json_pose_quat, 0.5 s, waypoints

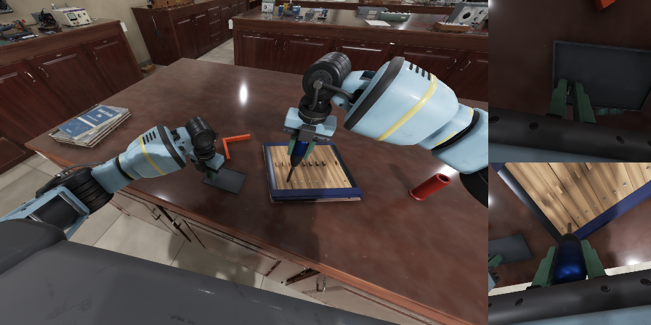R 550 -72 183, -1 0 -100, -17 -99 0, 35. L 531 211 15, 0 0 -100, -29 -96 0, 11. Base. Head 12 50. Camera 199 15 522, 63 13 -76, 20 -98 0
{"right": {"position": [0.550, -0.072, 0.183], "rotation": [0.002, -0.997, 0.083, 0.003], "gripper": 0.035}, "left": {"position": [0.531, 0.211, 0.015], "rotation": [0.001, -0.989, 0.147, -0.001], "gripper": 0.011}, "base": [0.000, 0.000, 0.000], "head": [0.202, 0.866]}

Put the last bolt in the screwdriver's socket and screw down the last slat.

{"right": {"position": [0.550, -0.072, 0.184], "gripper": 0.025}, "left": {"position": [0.530, 0.211, 0.026], "rotation": [0.001, -0.986, 0.167, -0.001]}}
